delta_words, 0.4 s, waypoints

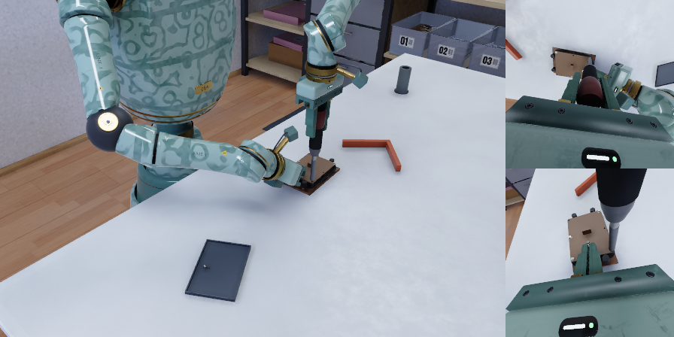R 114 645 956, 56 54 63, 75 0 -66, 2. L 143 512 932, 0 100 0, -66 0 -75, 34. Base. Camera 1446, 0 55 83, 100 0 0

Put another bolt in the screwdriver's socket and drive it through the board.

R down 2 tipaway 0 close 2 L right 1 down 1 near 1 tipaway 0 close 10 B500500500
